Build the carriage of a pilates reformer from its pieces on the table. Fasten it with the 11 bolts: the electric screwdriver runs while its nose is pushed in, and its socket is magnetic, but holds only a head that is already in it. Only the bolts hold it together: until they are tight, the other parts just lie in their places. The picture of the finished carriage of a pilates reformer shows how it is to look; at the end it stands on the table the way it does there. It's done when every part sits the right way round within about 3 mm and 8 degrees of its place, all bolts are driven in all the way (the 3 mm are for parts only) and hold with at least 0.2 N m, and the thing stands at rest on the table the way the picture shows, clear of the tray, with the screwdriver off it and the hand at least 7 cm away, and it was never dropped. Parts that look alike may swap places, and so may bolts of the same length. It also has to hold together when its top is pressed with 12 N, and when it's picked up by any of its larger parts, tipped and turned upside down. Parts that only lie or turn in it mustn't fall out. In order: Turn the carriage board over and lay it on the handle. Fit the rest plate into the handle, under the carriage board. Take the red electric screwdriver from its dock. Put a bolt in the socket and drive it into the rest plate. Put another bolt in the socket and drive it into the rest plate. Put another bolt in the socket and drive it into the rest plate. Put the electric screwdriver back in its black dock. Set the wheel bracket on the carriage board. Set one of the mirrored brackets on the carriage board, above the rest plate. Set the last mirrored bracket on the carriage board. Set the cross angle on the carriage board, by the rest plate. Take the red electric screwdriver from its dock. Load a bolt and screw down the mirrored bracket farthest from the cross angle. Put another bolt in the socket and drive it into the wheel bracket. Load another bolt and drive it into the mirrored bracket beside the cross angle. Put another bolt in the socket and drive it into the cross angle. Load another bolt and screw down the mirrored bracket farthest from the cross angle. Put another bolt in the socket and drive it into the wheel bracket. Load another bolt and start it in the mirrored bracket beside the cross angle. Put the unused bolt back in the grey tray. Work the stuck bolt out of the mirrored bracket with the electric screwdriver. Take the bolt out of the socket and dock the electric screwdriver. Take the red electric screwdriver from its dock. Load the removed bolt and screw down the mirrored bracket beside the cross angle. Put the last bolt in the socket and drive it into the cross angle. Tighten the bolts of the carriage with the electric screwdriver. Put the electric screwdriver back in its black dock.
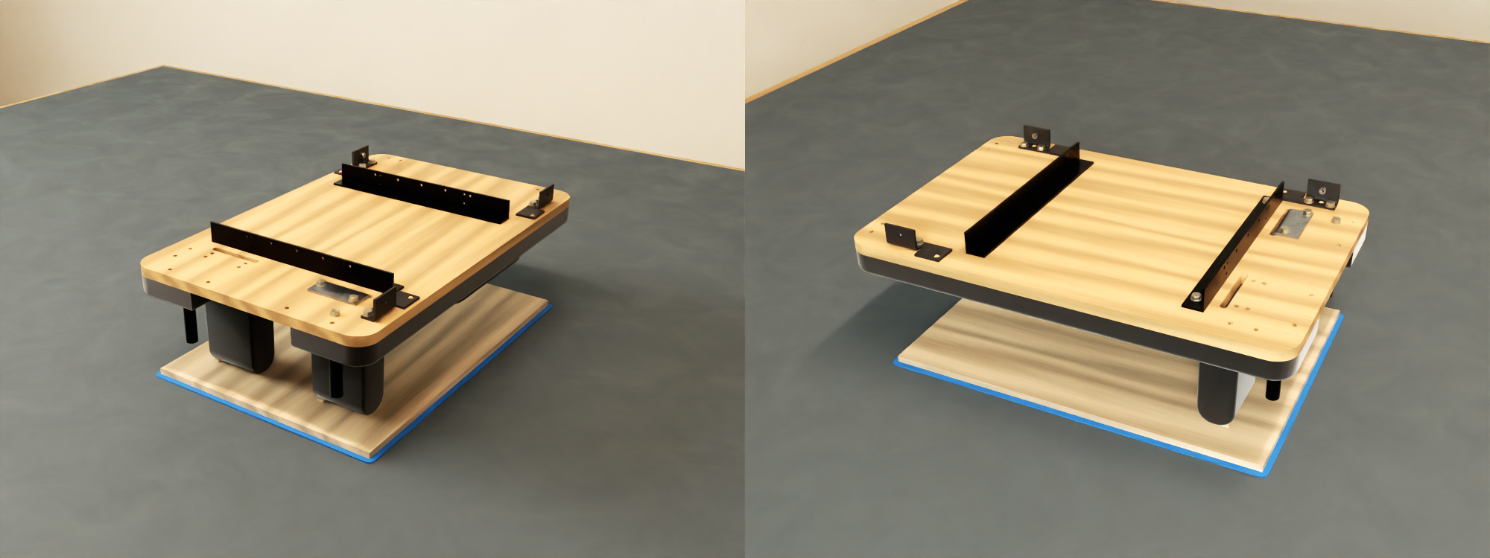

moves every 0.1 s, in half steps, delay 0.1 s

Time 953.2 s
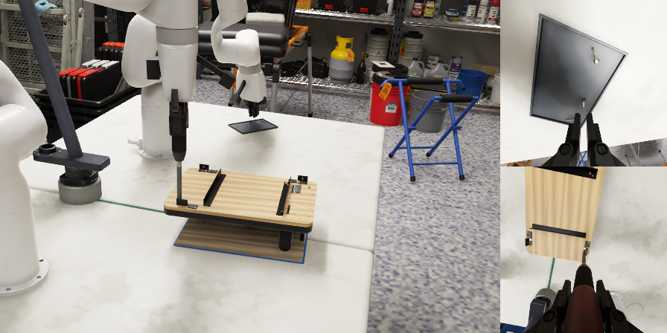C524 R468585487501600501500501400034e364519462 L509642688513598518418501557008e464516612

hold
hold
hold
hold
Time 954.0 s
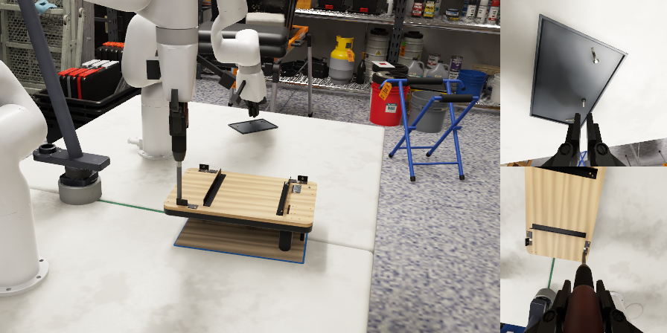C524 R468585487501600501500501400034e364519462 L509642688513598518418501557008e465516612

hold
hold
hold
hold
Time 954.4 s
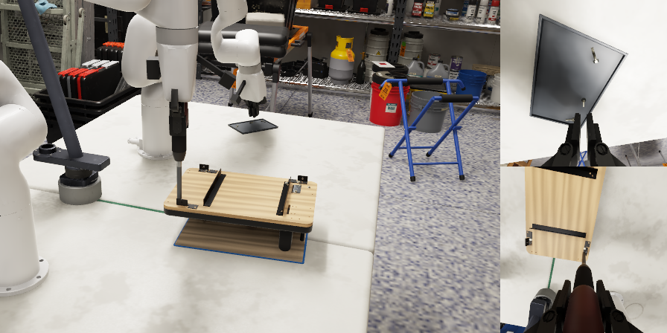C524 R468585487501600501500501400034e364519462 L509642688513598518418501557008e465516612

hold
hold
hold
hold
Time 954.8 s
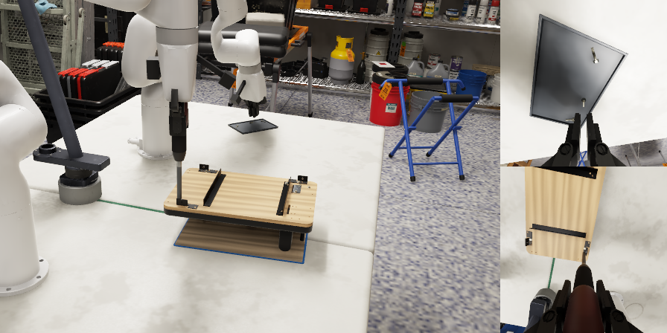C524 R468585487501600501500501400034e364519462 L509642688513598518418501557008e465516612

hold
hold
hold
hold
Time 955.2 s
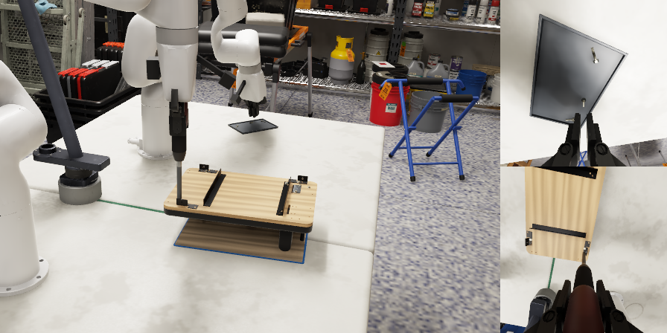C524 R468585487501600501500501400034e364519462 L509642688513598518418501557008e465516612

hold
hold
hold
hold
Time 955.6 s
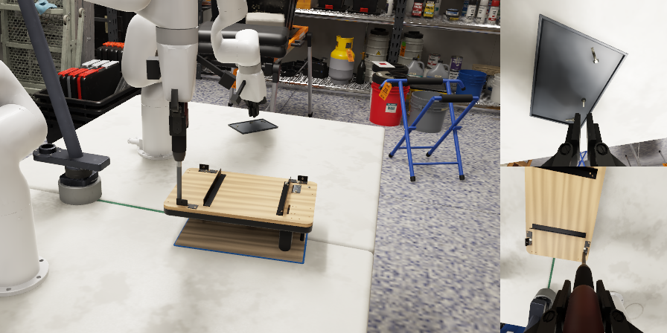C524 R468585487501600501500501400034e364519462 L509642688513598518418501557008e465516612

hold
hold
hold
hold
